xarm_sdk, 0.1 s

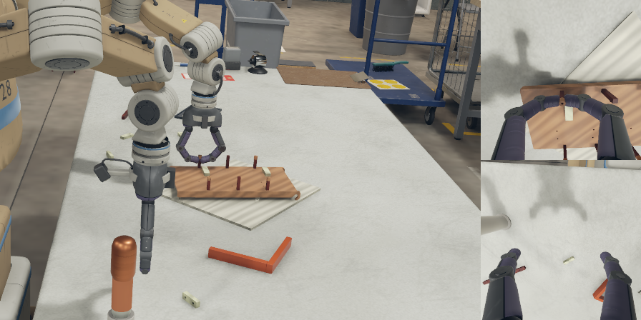R 370 -291 132, 0 0 -100, 0 100 0, 126, tips 0 -74 146, 0 74 147. L 499 303 40, 0 0 -100, 100 9 0, 1, tips 0 11 130, 0 -7 130. Base. Camera 348 -1455 739, 13 92 -36, 99 -10 9
right.set_servo_cartesian([370.4, -290.7, 131.6, -179.9, -0.2, -179.9])
right.set_gripper_position(850)
right.move_thumb(0.0, -74.4, 146.1)
right.move_index(0.0, 73.7, 146.7)
left.set_servo_cartesian([498.5, 302.7, 39.9, 180.0, -0.2, 95.2])
left.set_gripper_position(8)
left.move_thumb(0.0, 10.7, 129.6)
left.move_index(0.0, -7.0, 129.6)
base.move(0.0, 0.0, 0.0)

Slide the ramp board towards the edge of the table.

right.set_servo_cartesian([370.2, -290.6, 131.8, -179.8, -0.1, -180.0])
right.move_index(0.0, 73.6, 146.8)
left.set_servo_cartesian([477.2, 303.3, 40.7, 180.0, -0.2, 97.7])
left.set_gripper_position(0)
left.move_thumb(0.0, -3.4, 120.2)
left.move_index(0.0, 12.6, 116.0)
